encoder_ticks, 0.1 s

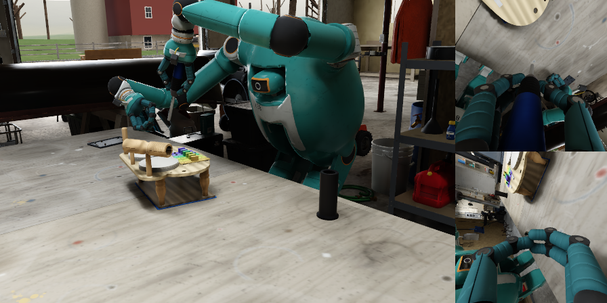R joints 44 48 0 90 -71 93 -88, 481 -207 117, -7 87 -48, 36 -43 -83, 0, tips 0 -5 128, 12 4 130, -12 5 130. L joints 109 44 -59 95 -78 83 29, 481 -41 251, -2 -39 -92, 69 -67 27, 17, tips 0 18 145, 12 -18 146, -12 -15 147. Torso joints 415. Base. Camera 1105 1008 383, -59 -76 -26, -79 62 -3
2544,2599,2046,3072,1236,3103,1043,0,0,-5,128,12,4,130,-12,5,130,3286,2553,1381,3132,1158,2990,2383,17,0,18,145,12,-18,146,-12,-15,147,415,0,0,2048

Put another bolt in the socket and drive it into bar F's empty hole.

2534,2528,2063,3094,1249,3077,896,0,0,-4,127,12,4,130,-12,4,129,3288,2539,1377,3145,1151,2945,2405,2,0,-8,131,12,9,132,-12,2,140,414,0,0,2048
